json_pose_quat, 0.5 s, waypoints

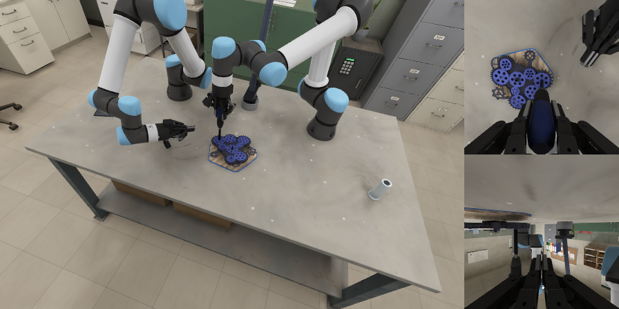R 403 -186 90, -70 69 -18, -70 -71 0, 2. L 371 -50 198, 0 0 -100, -34 -94 0, 30. Camera 1088 195 796, -65 -16 -75, -32 95 7
{"right": {"position": [0.403, -0.186, 0.090], "rotation": [0.245, -0.711, 0.292, 0.591], "gripper": 0.002}, "left": {"position": [0.371, -0.050, 0.198], "rotation": [0.000, -0.985, 0.173, 0.002], "gripper": 0.030}}

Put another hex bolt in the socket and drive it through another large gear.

{"right": {"gripper": 0.000}, "left": {"position": [0.371, -0.052, 0.206], "rotation": [0.001, -0.984, 0.176, 0.001], "gripper": 0.020}}
